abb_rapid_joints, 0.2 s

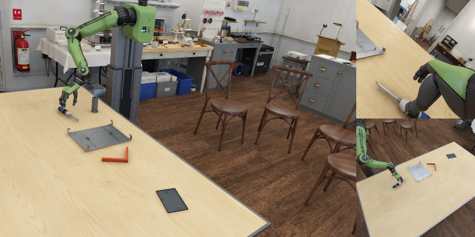R joints -40 59 94 -56 111, 247 -589 848, 3 -13 -99, 30 -94 14, 62, tips 15 8 125, 24 85 125, 6 86 126, -10 40 66. Torso joints 825. Base. Camera 2029 -1267 1657, -68 61 -40, 61 78 15
MoveAbsJ [-40.1,58.8,93.9,-56.0,111.2], vmax, fine, tool0;
g_MoveTo 62.2;
Set_thumb [15.3,8.2,124.7];
Set_index [23.8,84.8,125.5];
Set_middle [5.8,86.0,125.5];
Set_ring [-9.8,40.0,65.8];
Set_torso [825.1];
Set_base [0.0,0.0,0.0];

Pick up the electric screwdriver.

MoveAbsJ [-43.1,57.7,92.1,-54.1,115.7], vmax, fine, tool0;
g_MoveTo 53.3;
Set_thumb [15.3,17.2,123.7];
Set_index [23.8,83.0,125.5];
Set_middle [5.8,83.0,124.5];
Set_ring [-9.8,40.1,65.2];
